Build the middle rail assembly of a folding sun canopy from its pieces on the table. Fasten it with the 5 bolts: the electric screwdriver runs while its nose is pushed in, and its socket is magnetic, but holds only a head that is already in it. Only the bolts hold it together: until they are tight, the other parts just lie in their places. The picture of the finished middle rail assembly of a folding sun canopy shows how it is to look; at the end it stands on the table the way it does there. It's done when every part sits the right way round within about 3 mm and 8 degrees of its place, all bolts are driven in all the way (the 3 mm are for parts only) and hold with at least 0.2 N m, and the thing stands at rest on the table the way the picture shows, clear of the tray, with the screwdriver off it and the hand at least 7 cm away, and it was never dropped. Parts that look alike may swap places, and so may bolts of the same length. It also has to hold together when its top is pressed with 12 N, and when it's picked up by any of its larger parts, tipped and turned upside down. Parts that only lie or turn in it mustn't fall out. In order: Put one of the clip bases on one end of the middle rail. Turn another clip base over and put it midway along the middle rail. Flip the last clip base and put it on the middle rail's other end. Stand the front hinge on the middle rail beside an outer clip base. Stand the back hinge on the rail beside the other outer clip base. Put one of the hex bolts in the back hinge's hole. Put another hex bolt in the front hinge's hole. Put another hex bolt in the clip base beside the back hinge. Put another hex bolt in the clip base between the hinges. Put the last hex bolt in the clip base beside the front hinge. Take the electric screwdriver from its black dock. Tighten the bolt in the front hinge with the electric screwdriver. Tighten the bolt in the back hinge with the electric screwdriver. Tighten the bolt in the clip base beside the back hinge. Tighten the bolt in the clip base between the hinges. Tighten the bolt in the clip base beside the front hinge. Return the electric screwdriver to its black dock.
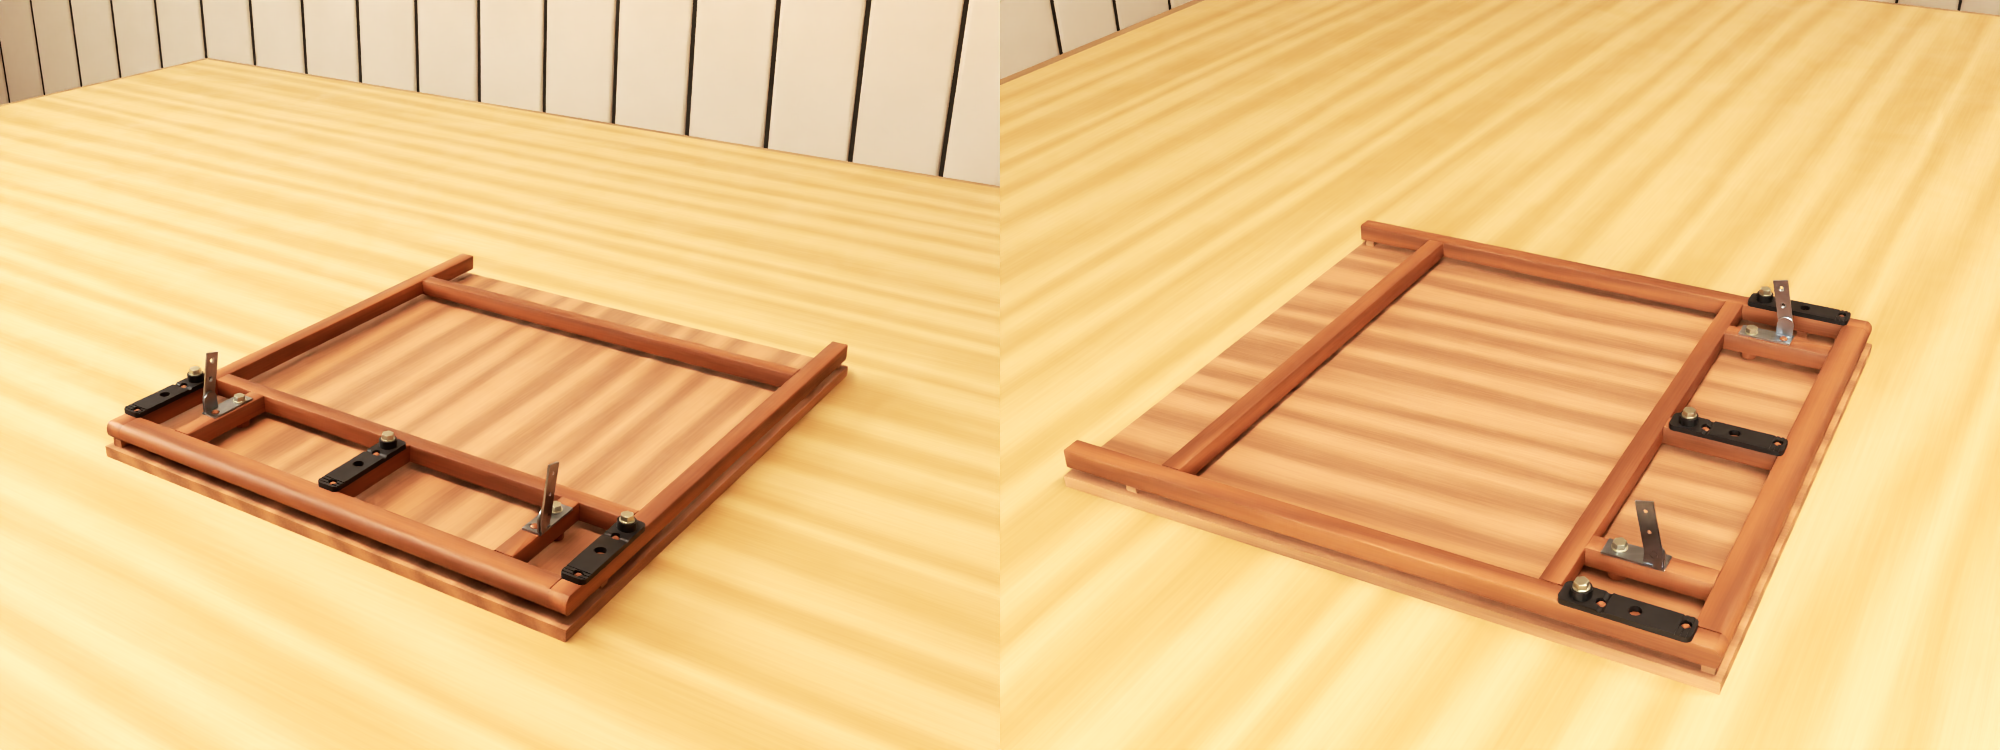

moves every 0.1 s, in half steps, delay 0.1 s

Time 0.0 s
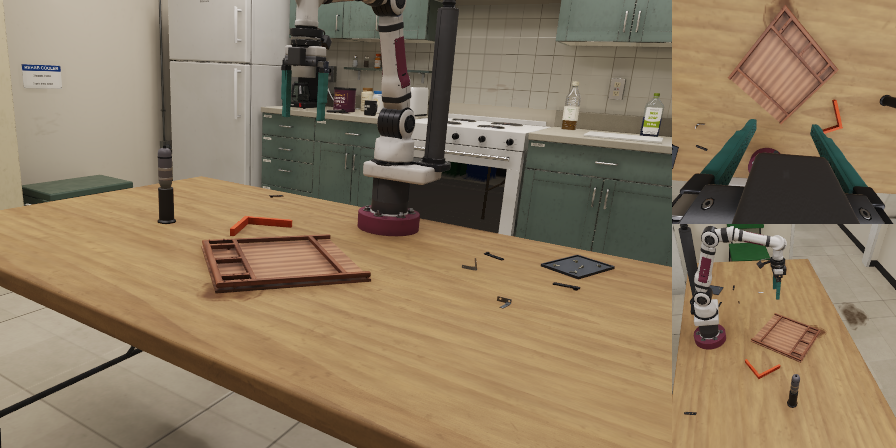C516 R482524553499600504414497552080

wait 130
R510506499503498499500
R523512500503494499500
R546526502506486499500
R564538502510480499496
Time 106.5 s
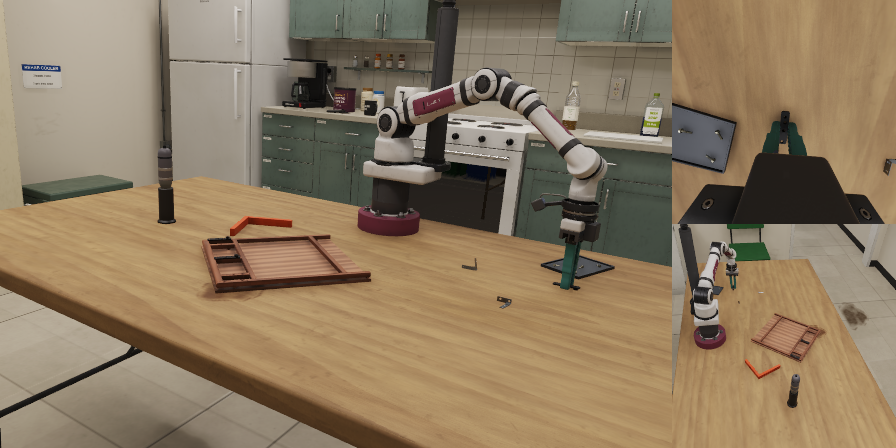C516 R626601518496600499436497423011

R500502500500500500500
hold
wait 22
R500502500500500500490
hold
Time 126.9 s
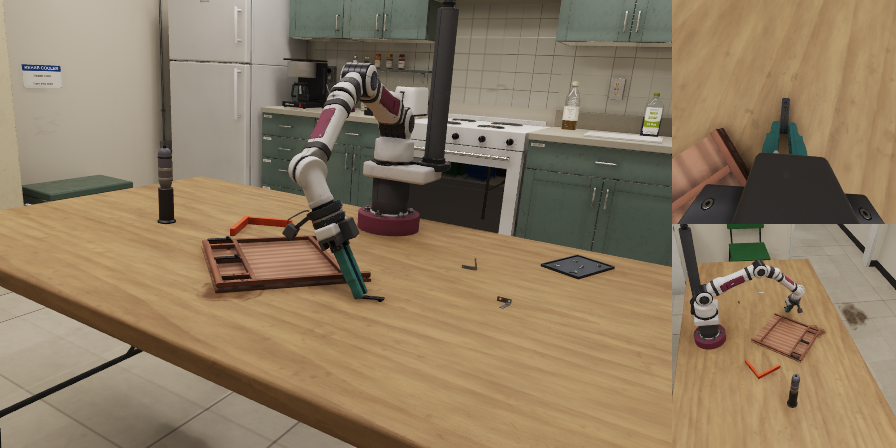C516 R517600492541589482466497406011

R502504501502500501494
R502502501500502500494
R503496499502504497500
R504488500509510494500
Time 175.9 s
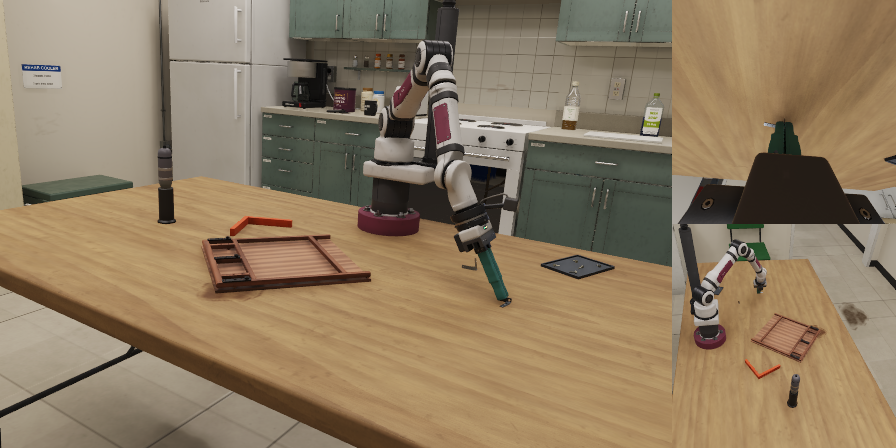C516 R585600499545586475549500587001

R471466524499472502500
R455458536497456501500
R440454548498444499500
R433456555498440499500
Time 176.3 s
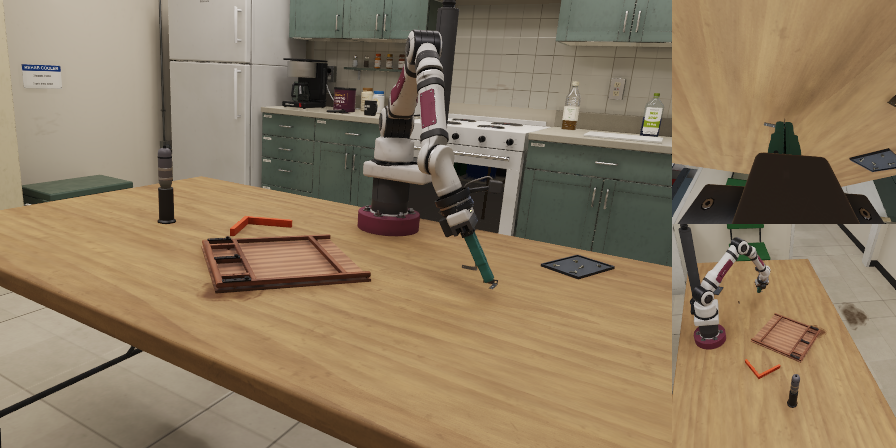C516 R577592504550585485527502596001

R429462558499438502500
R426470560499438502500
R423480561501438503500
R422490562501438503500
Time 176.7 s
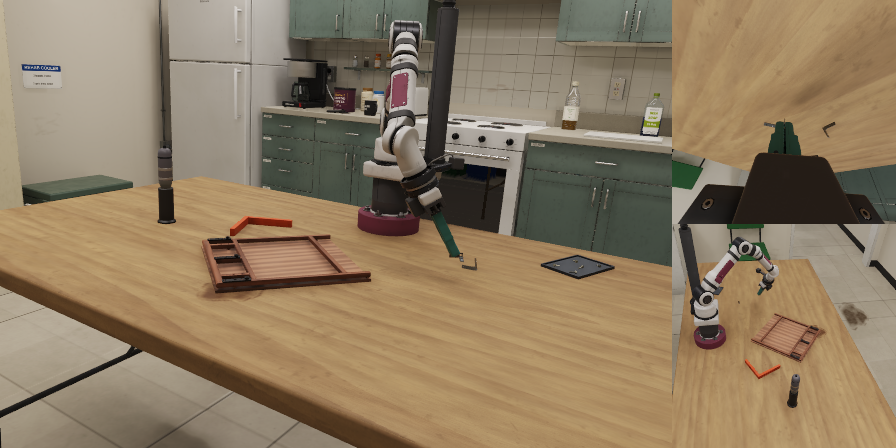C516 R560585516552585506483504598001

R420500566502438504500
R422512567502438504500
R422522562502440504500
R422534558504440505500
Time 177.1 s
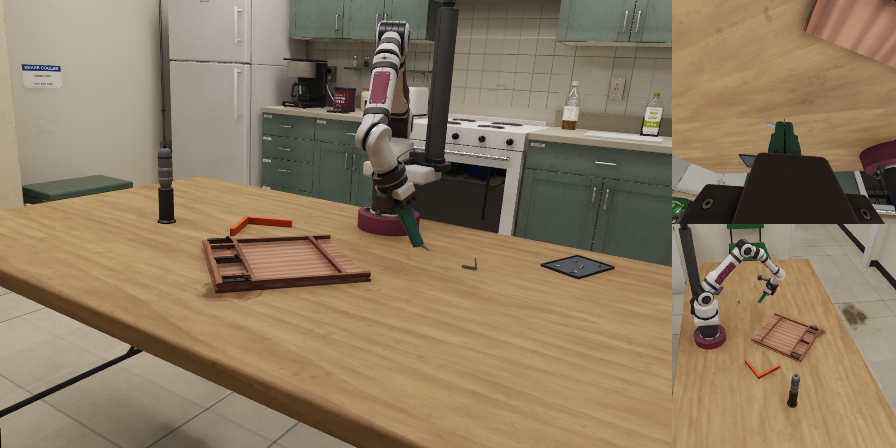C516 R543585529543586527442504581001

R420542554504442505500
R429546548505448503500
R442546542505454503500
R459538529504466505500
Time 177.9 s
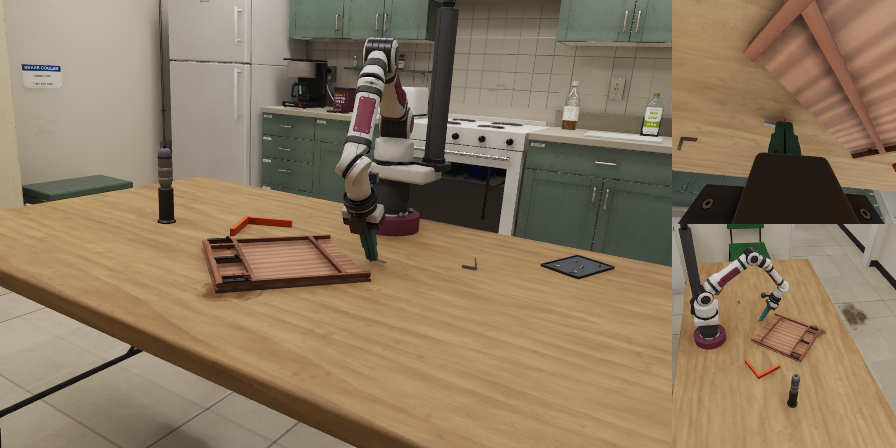C516 R524599541522585547409500542001

hold
R500500500499498502500
hold
R500500500500500500500
hold
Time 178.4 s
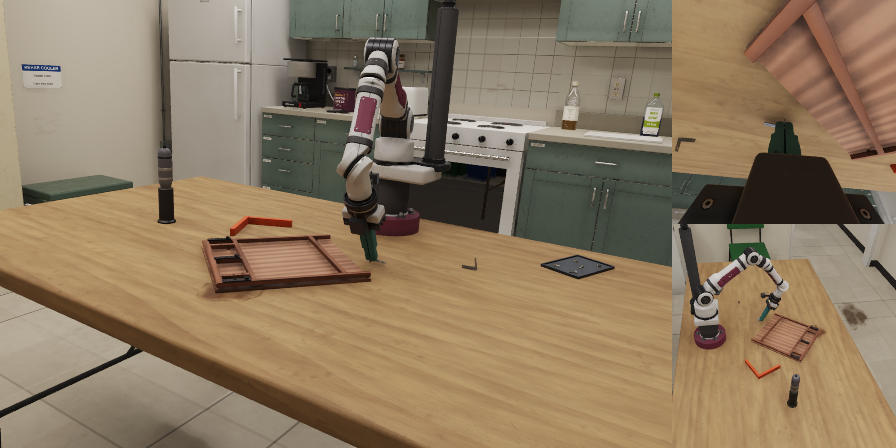C516 R523599541521586547409499541001

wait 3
R500504500
R502510501
R502510501502500501500
R500506500502500501515
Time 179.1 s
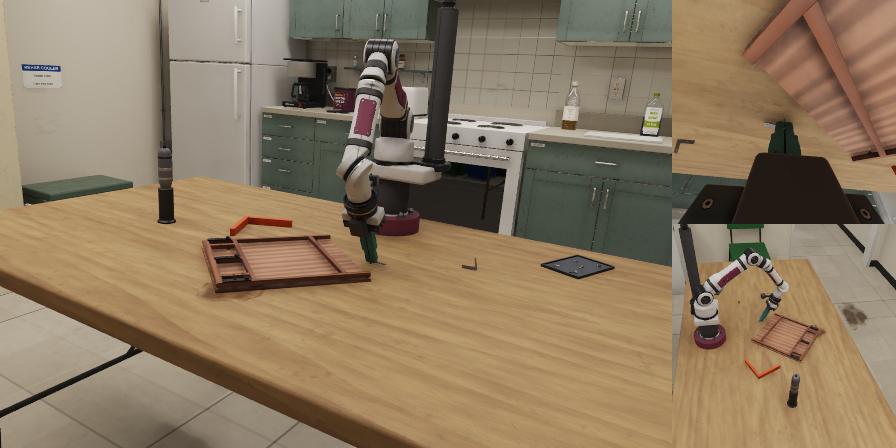C516 R524600542521586548409499541001

hold
hold
hold
hold
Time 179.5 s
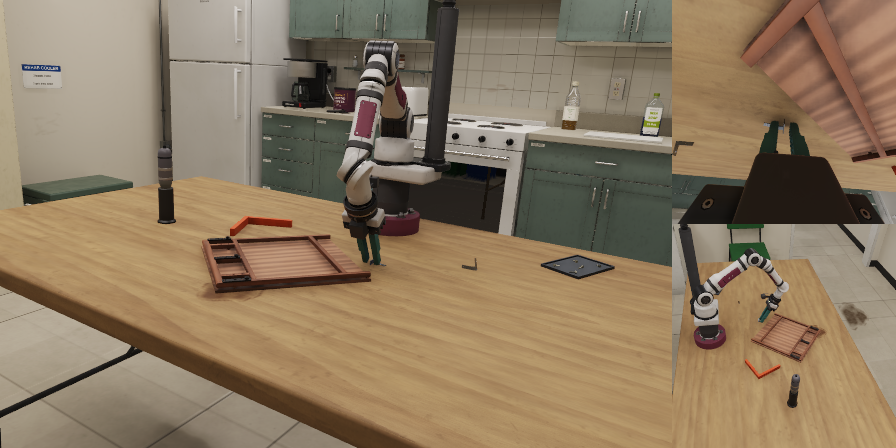C516 R524601541520585548409498541016

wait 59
R500496500500498500500
R500488500500494500500
R501482503504482500500
R504478505508468502504
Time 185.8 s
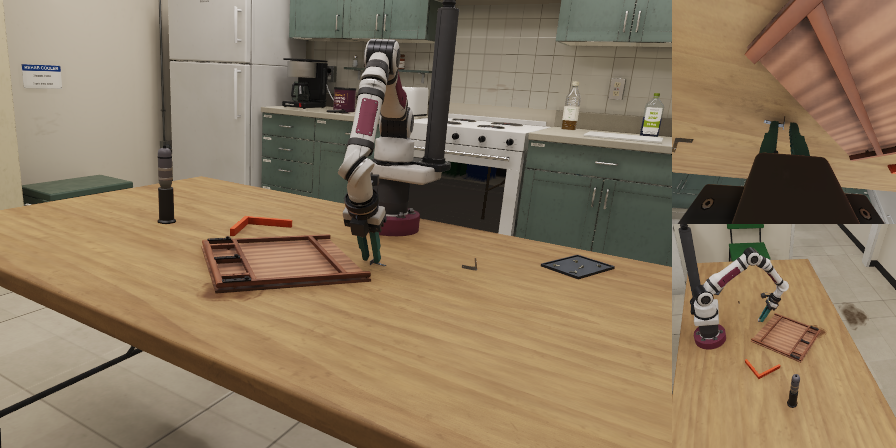C516 R524599541518585549407498538016

R506478506511452505500
R506482506514440504500
R507488507517434506500
R507492504517434506497
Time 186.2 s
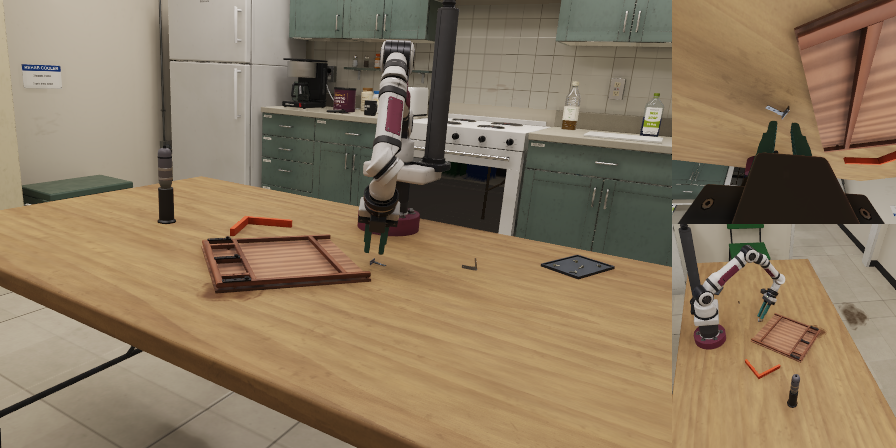C516 R525595542495581559400494500020

R506498501520436505500
R506502501522436506500
R506504501522436506500
R504506500522436506500
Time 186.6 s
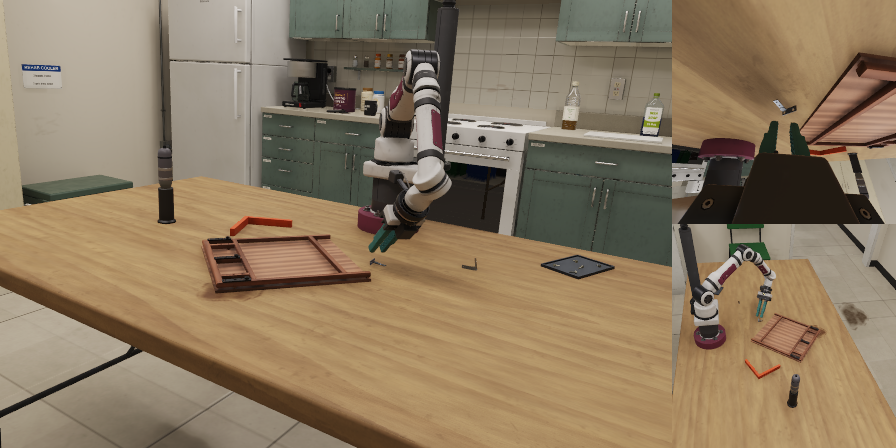C516 R528595541462570560412493452017

R504510498520444505500
R504514498517456503500
R503516499512472503504
R501516498505486503500
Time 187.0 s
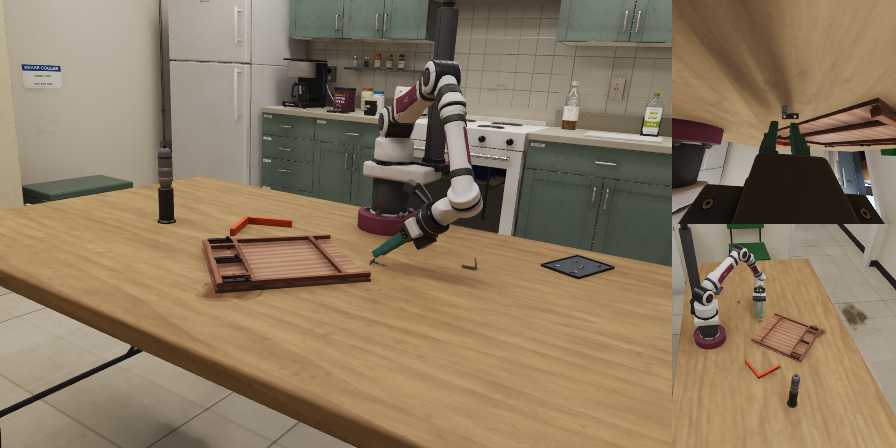C516 R530598541438560550437500423017

R500510500
R500504500500500500497
hold
hold
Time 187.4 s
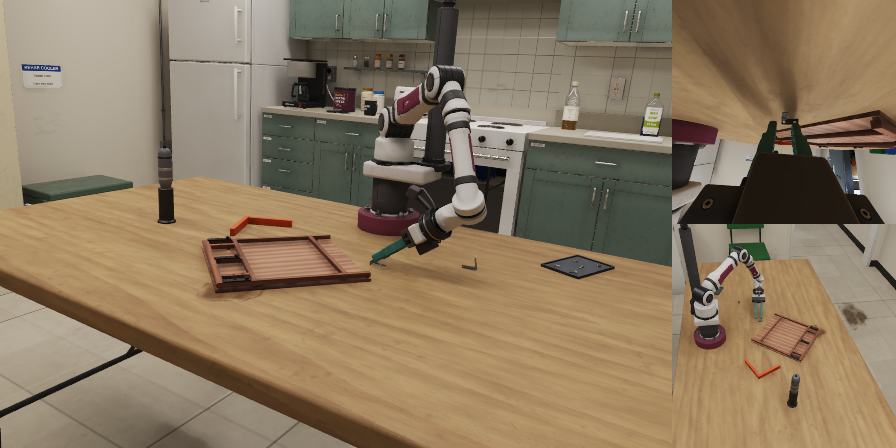C516 R530599541436559549439500420021

hold
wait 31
R500502500498498499500
R500502500498496499500
R500502500
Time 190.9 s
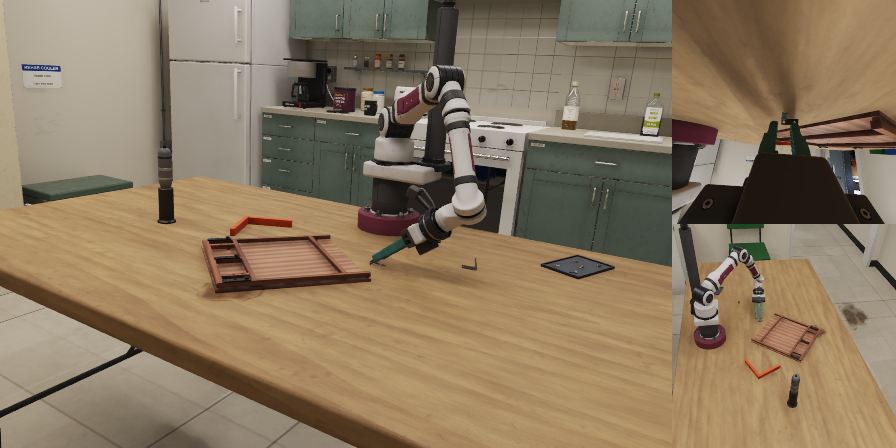C516 R530600541436559549440500420018

R500502500500498500500
R499502502500496500500
R499502502
R500502500500498500500
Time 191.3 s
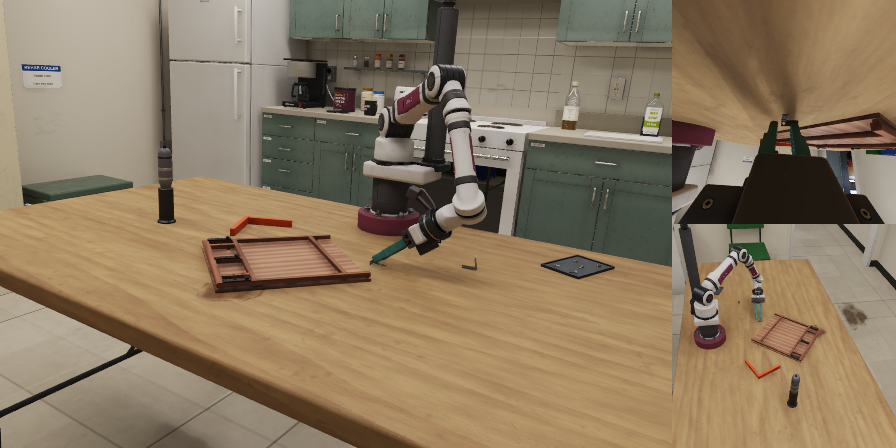C516 R530600541435560547442500419018

R500504500500498500500
R500506500
R500506500
R500506500
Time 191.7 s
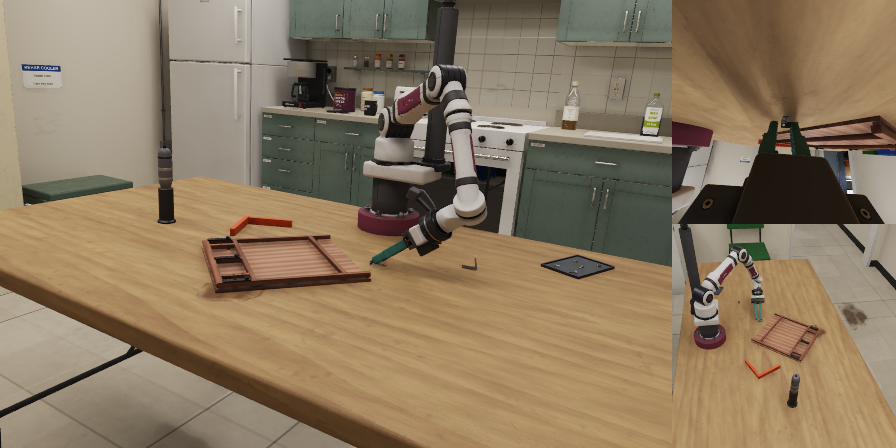C516 R530601541434560546443500418018

R500504500498500499492
R500502500
hold
hold
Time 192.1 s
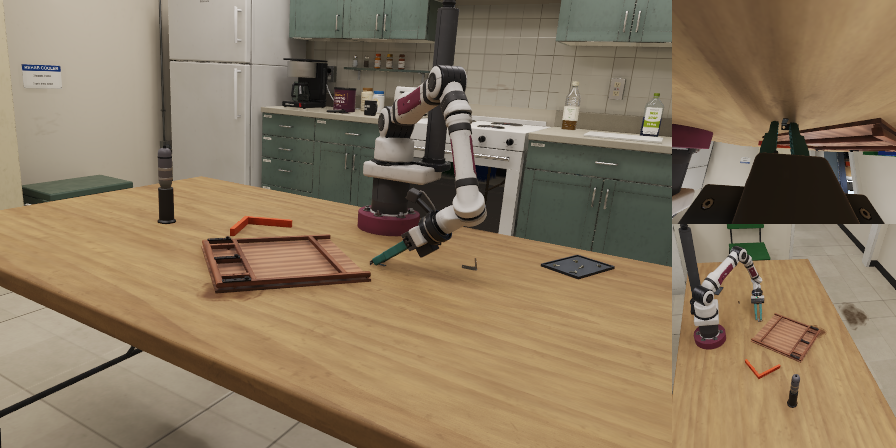C516 R530602541434560546443499418010

R498502499500500500490
hold
hold
hold
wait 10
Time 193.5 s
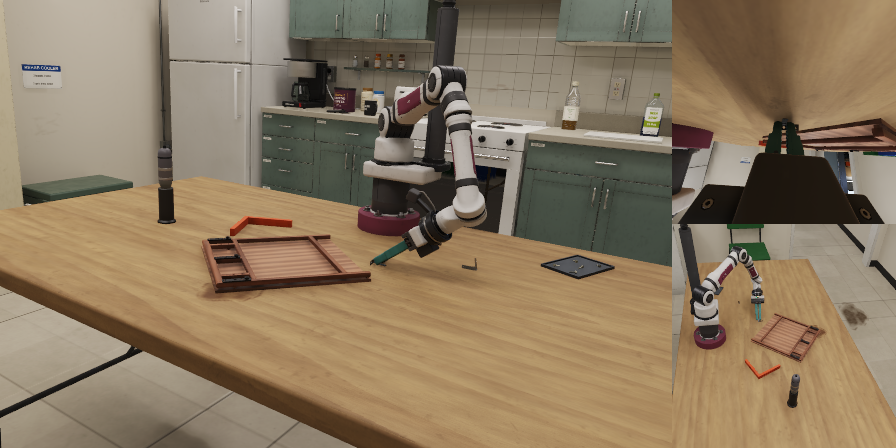C516 R530602541434560546443500418006

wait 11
R499498497
R499494494496502502500
R497484489488510504500
R497474482476520509500
R498470473466530514500
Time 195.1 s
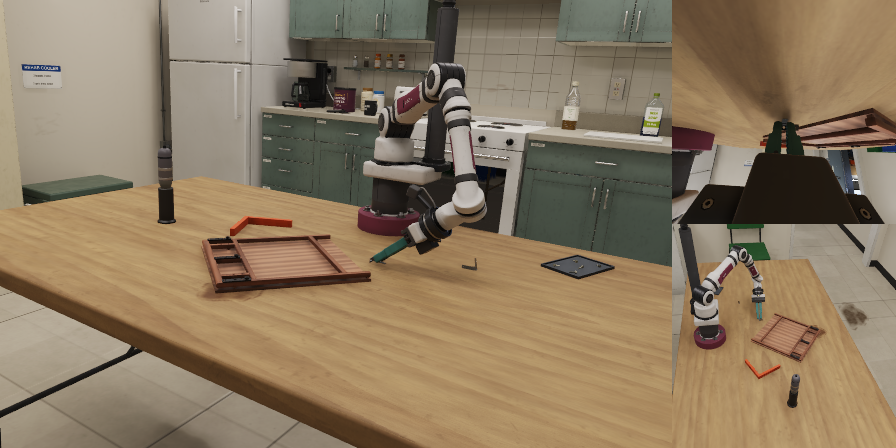C516 R530599539435562545439493421006

R498468466457538516500
R496470460452542517500
R497472458450544521500
R498472457451544522500
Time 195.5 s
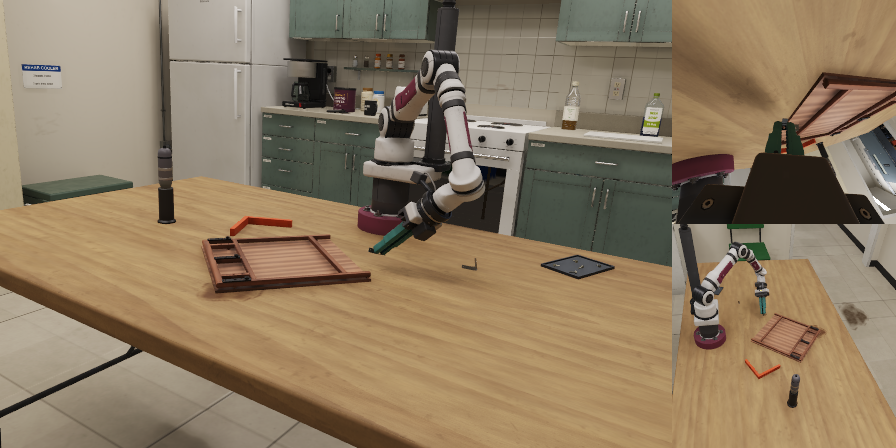C516 R529592532440568541422462449006

R498472454452544520500
R496474453451544519500
R493478454450544521500
R493482454451544522500
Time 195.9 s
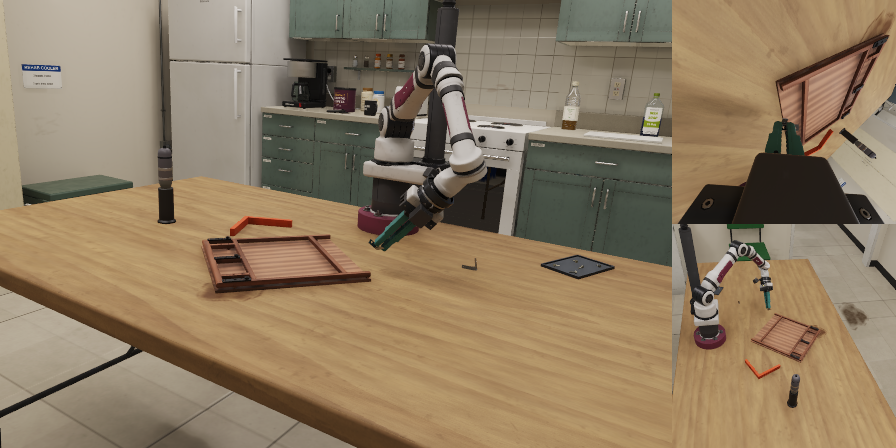C516 R528585523442574535420440495006

R495486455452544520500
R495492455451544519500
R494498456449542518500
R494504456449542518500
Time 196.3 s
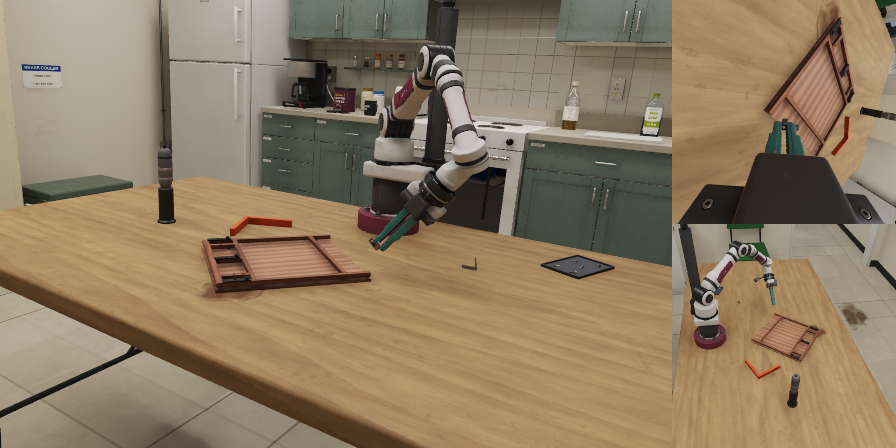C516 R526582514441576527437436543006

R495510455449544518500
R495516455450544516500
R494522456450544516500
R491524457447542517500
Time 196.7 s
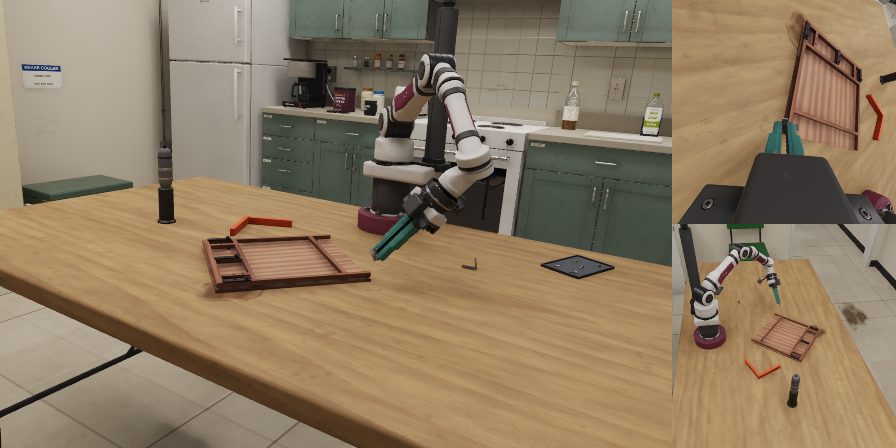C516 R525584505439577519465453581006

R493526458447542517500
R494528456447542514500
R494528456447540514500
R495528462449538514500
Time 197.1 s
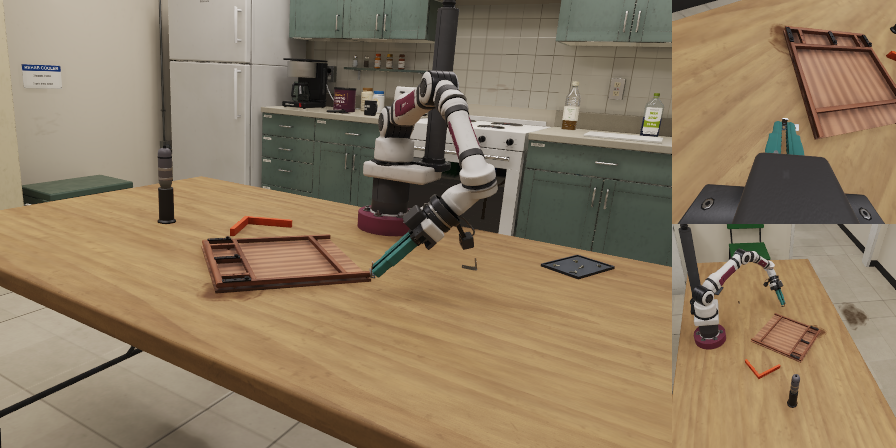C516 R524590497434575510499486599006

R497528467455532512500
R496524476466522510500
R498520487481512505500
R500512496490506501500
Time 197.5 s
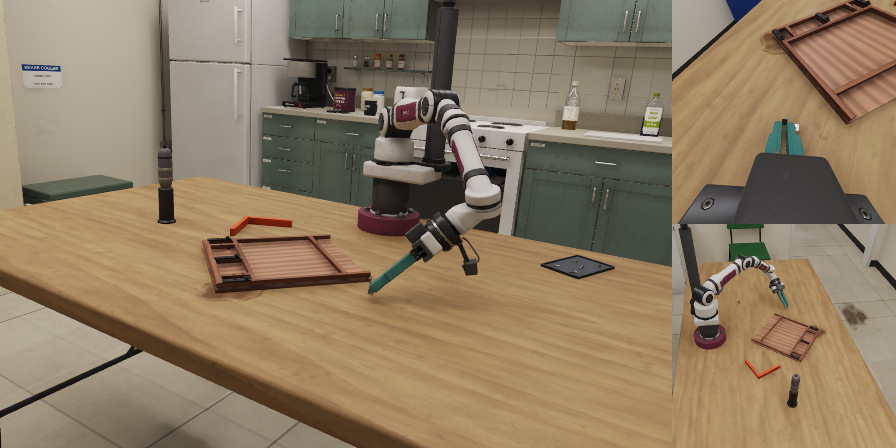C516 R524596491430571503520516597006

hold
R500502500
hold
hold
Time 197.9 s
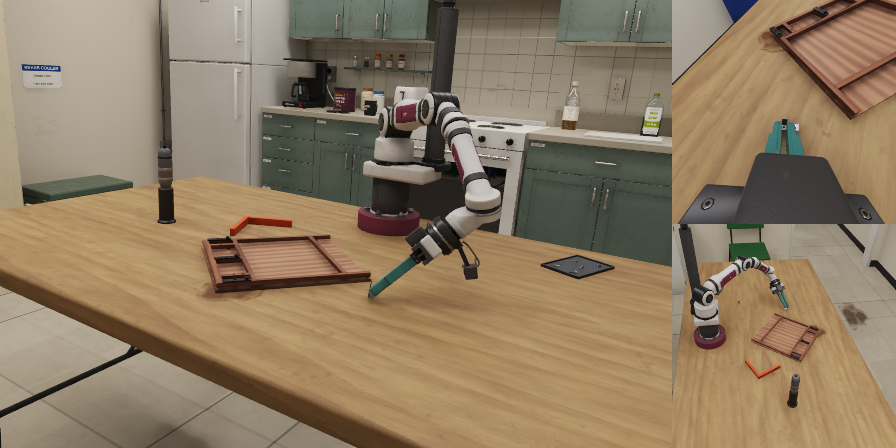C516 R524597491430571502522519596006

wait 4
R500502500
R498510499
R498514499
hold
R500502500500500500514
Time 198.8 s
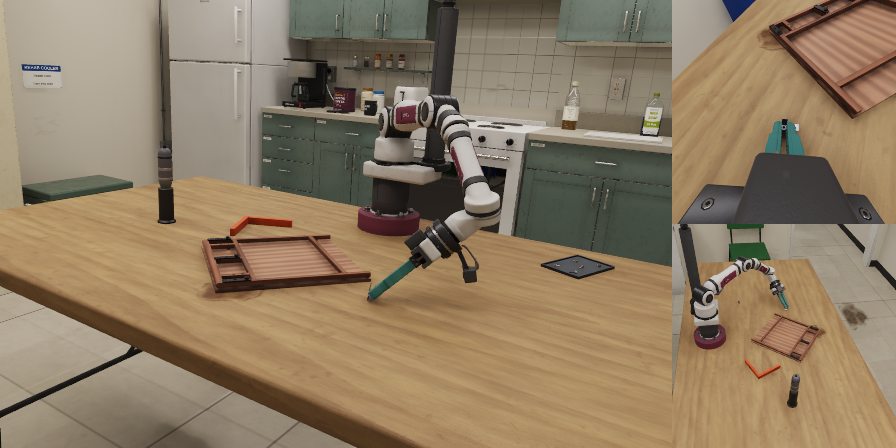C516 R524599491430571503522518596006

R500500500500500500512
hold
hold
hold
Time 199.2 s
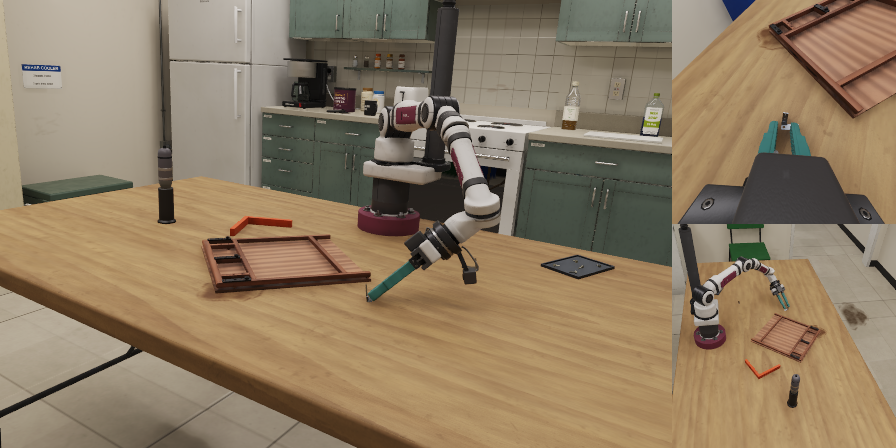C516 R524599491429571502522519596018

hold
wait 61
R500498500
R499490502
R501482503501498498500
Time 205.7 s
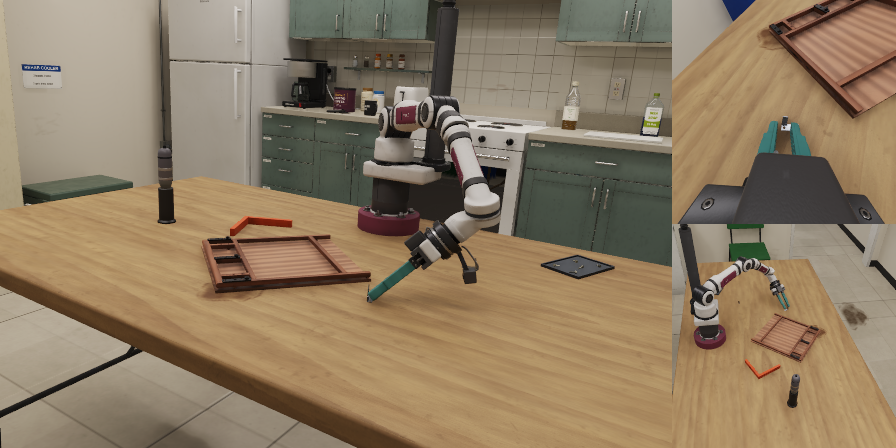C516 R524599491429571502522519596018

R501472503504494498500
R501468503509486494500
R500472500516472489500
R499480494522460483500
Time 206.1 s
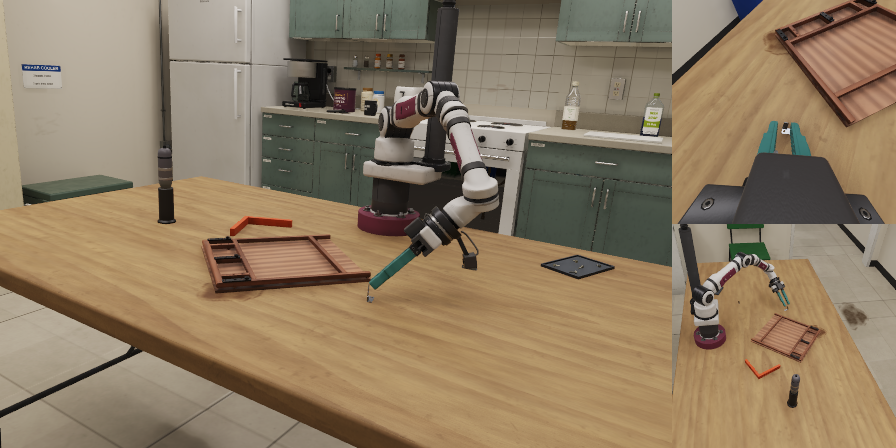C516 R523593492432573500514513598018

R496488491525450478500
R496494491526444476500
R496494491525442478500
R495496492522440479503
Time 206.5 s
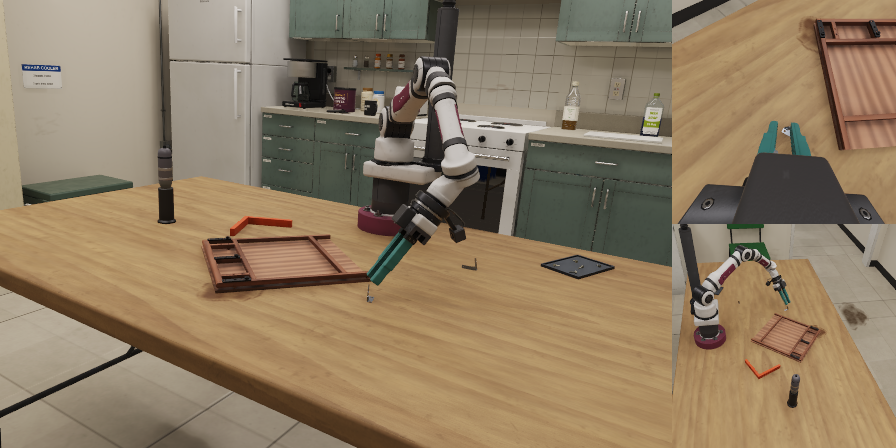C516 R522590490446584491476495597018

R497498493521438478500
R498500496518438478496
R498502499514436481500
R497504501511436481495
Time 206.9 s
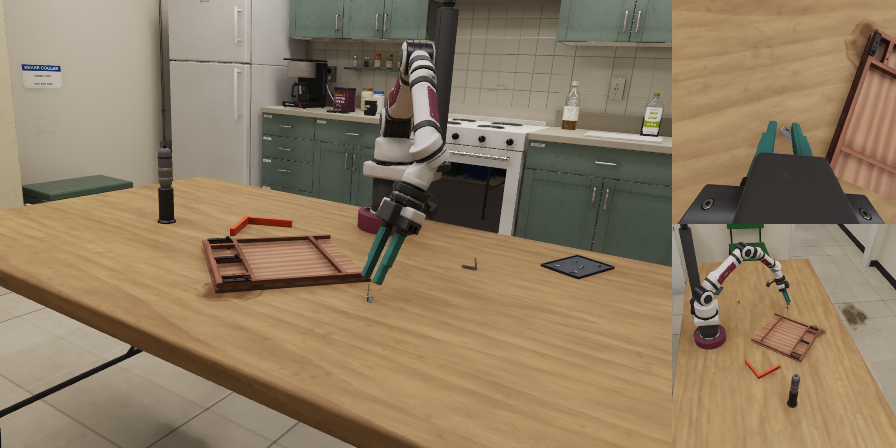C516 R520590488466593483434489575020

R498506503509438485500
R497508505506442487500
R497512505504452490500
R498514503502466492500
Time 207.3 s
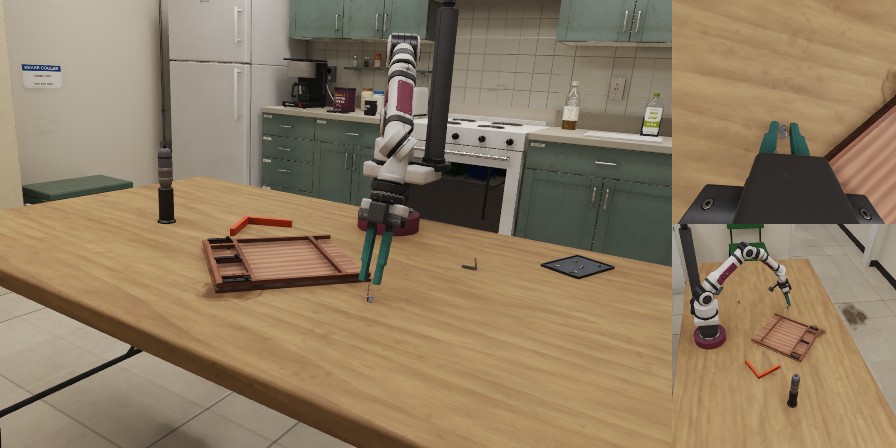C516 R519592488485596478408494538016

R501516503502480497500
R501512503
R501508503500498500500
R500502500
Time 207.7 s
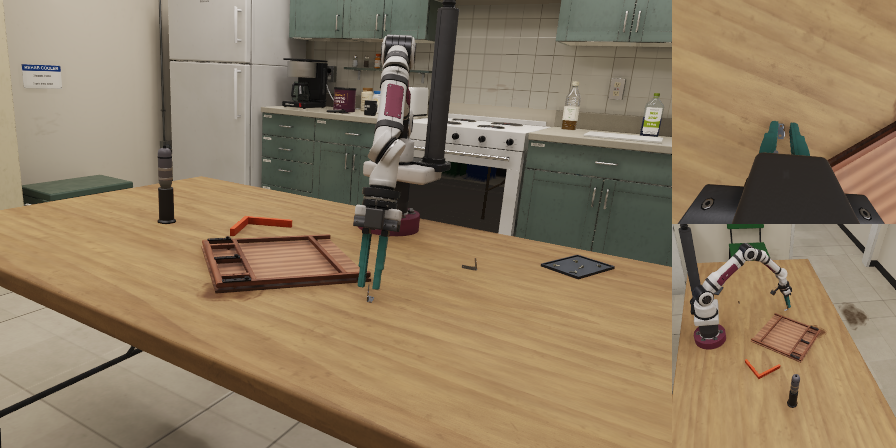C516 R519595489490597478404496526016

hold
hold
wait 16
R500502500501498498500
R498506499501496498500
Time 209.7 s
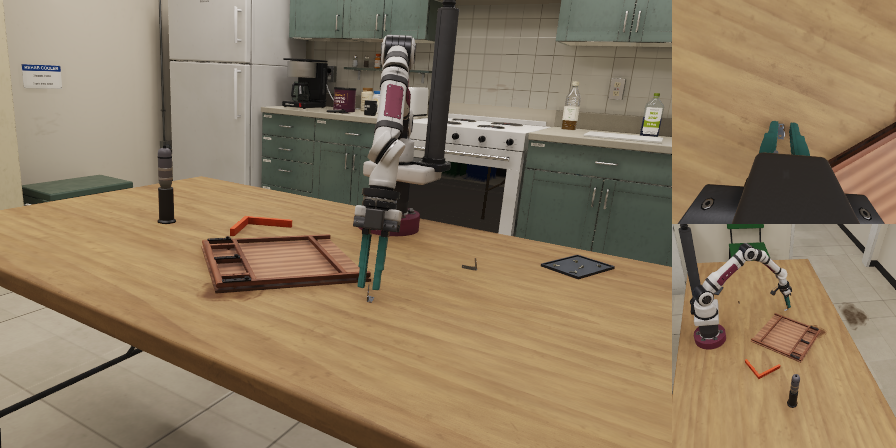C516 R519595489490597478404496526016

R498506499
R498506499500498500500
R498506499500498500500
R498506499
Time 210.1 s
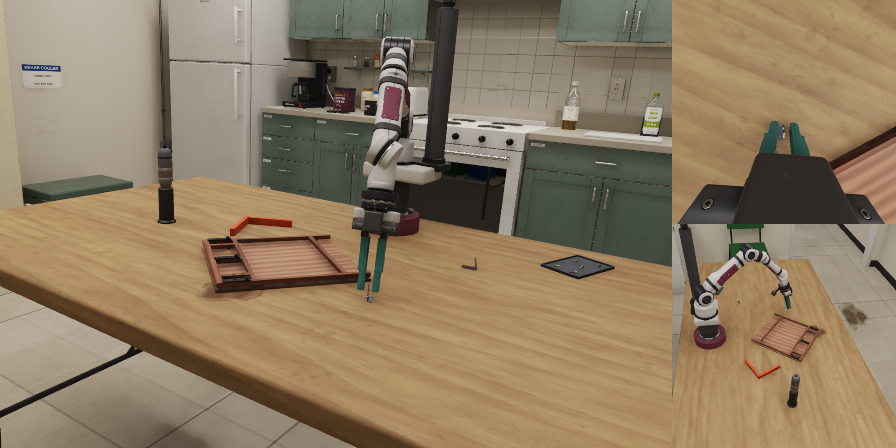C516 R519596488491597478403497524016

hold
R500502500500500500491
hold
hold
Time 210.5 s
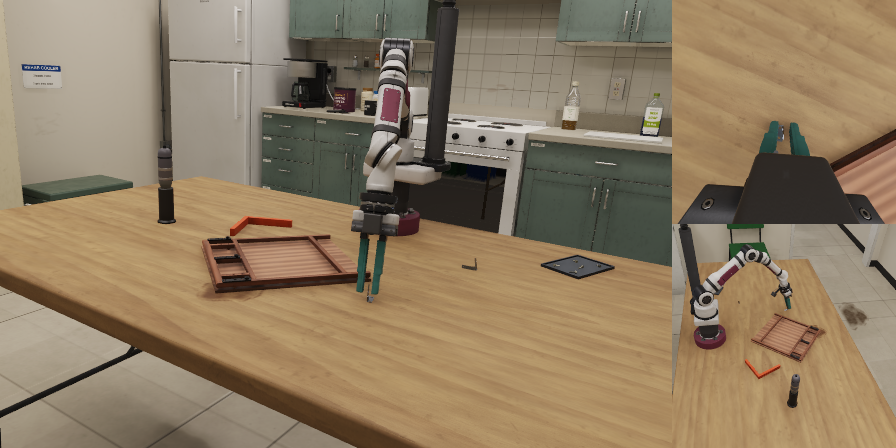C516 R518597488491597478403497524013

hold
R500500500500500500495
hold
hold
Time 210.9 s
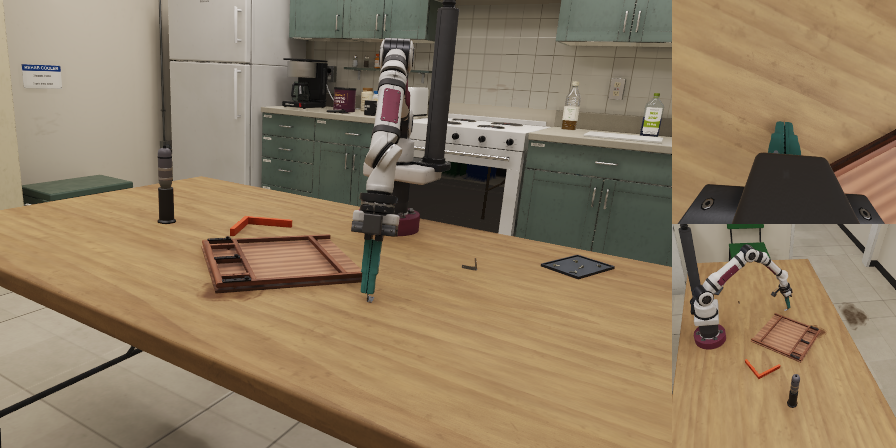C516 R518597488491597478403497524000

hold
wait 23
R499500502
R496492502
R490482505500504500500
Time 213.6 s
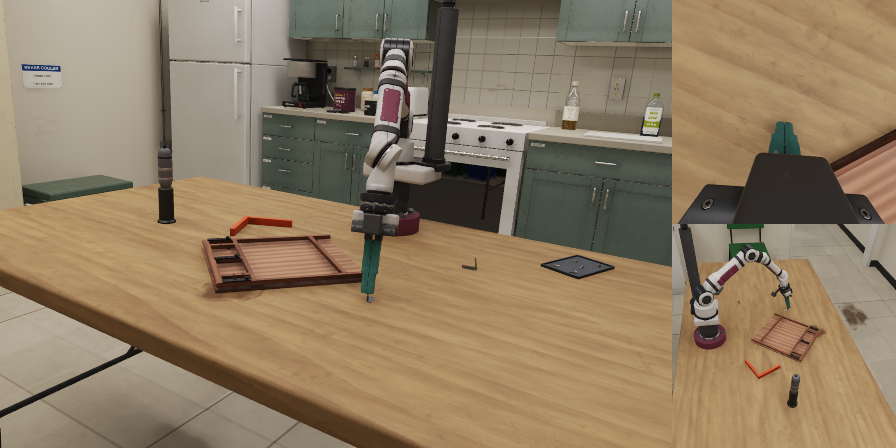C516 R518597489491597478403497524000

R474470519501510498500
R457460532501516498500
R440454541503520499500
R430454549503524499500
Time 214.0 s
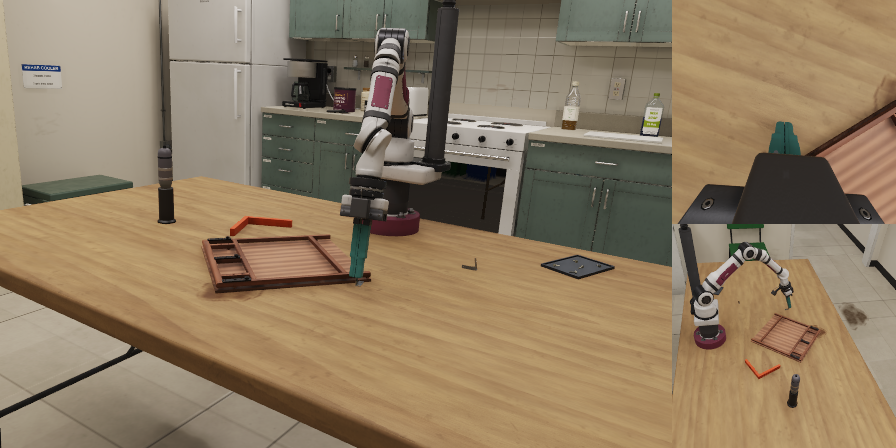C516 R511589493491597479405498532000

R423460553503526499500
R420468559503528499500
R418476560502528501500
R418482560502528501500
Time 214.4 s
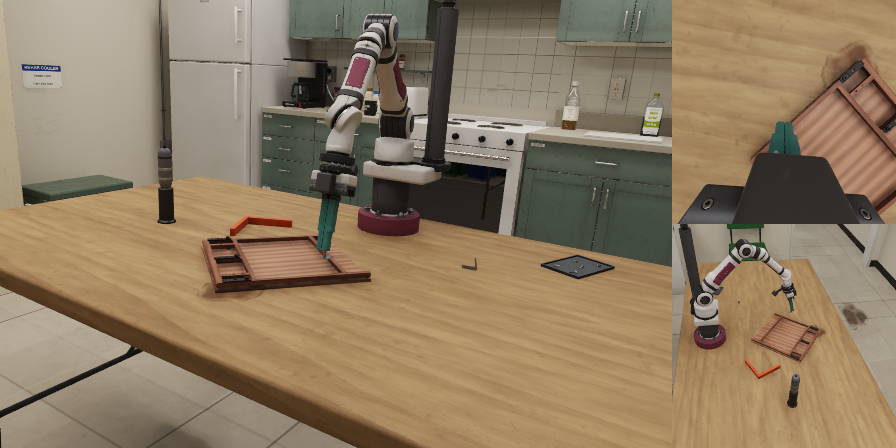C516 R495582506488598482413499550000

R417488562504528500500
R417494562503530502500
R418498565502530501500
R420500566502528501500
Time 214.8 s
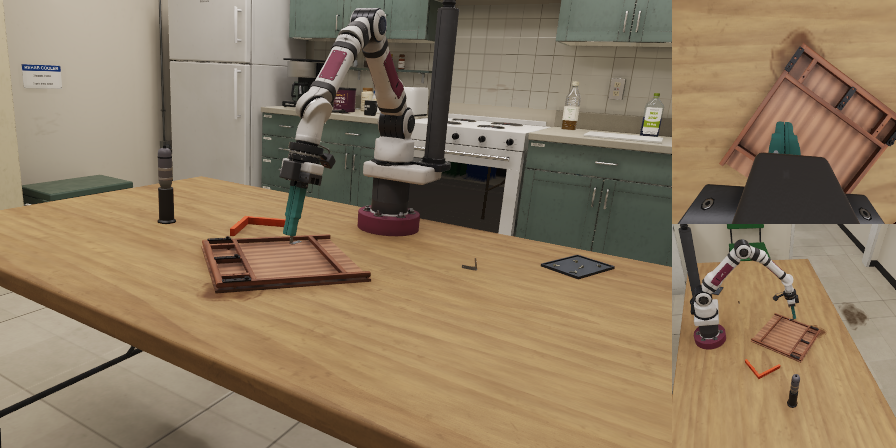C516 R478579519484598485425498566000

R420502566503528502500
R417502566502528504500
R416504564501528503500
R418508565501530503500
